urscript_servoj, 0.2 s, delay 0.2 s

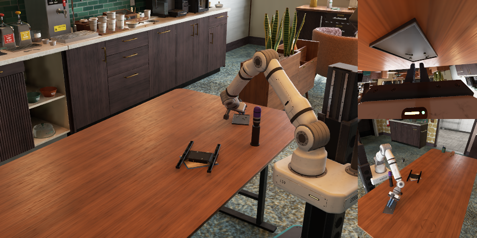R joints 98 45 95 -77 48 -52, -186 -614 43, -76 -20 -62, 25 -97 0, 11. Torso joints 380. Base. Camera 1498 866 930, -59 -71 -39, -77 64 0
servoj([1.7070, 0.7935, 1.6590, -1.3433, 0.8334, -0.9129])
rq_move(229)
set_torso([0.380])
set_base([0.000, 0.000, 0.0000])

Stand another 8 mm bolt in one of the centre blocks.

servoj([1.7690, 0.7235, 1.8780, -1.8833, 0.7013, -0.6271])
set_base([0.000, 0.000, -0.0003])
